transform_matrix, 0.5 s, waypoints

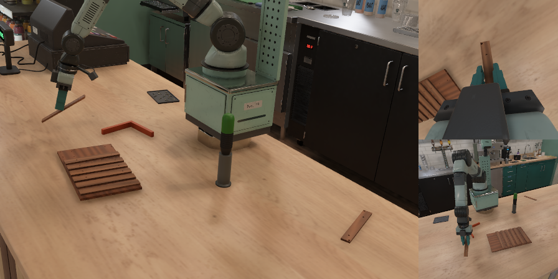R 483 -307 109, 22 -10 -97, -41 -91 0, 23. Camera 1018 1282 736, -54 -73 -41, -82 57 6
matrix: 0.883 -0.414 0.222 0.483 -0.401 -0.910 -0.100 -0.307 0.243 -0.001 -0.970 0.109; gripper: 0.023

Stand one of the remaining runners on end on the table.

matrix: 0.899 -0.414 -0.144 0.470 -0.409 -0.910 0.066 -0.281 -0.159 0.000 -0.987 0.108; gripper: 0.010
